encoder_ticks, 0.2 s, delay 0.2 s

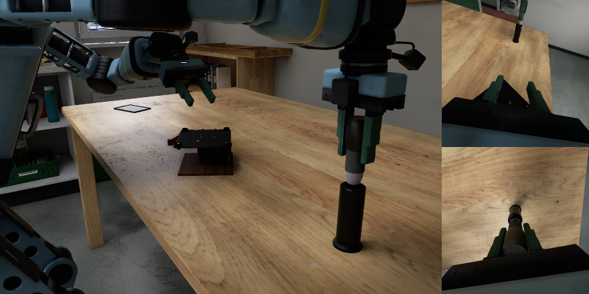R joints 110 72 -90 75 -90 85 3, 494 -576 167, 1 0 -100, 0 -100 0, 35. L joints 74 12 -62 103 -115 57 -13, 441 -147 188, 7 -82 -57, -100 -9 0, 50. Torso joints 434. Base. Camera 52 -949 356, 46 83 -31, 87 -49 -2
3294,2871,1019,2901,1023,3016,2077,35,2891,2186,1341,3215,741,2698,1899,50,434,0,0,2048

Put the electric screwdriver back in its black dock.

3277,2870,1016,2899,1024,2996,2075,0,2890,2187,1341,3215,741,2698,1899,50,434,0,0,2048
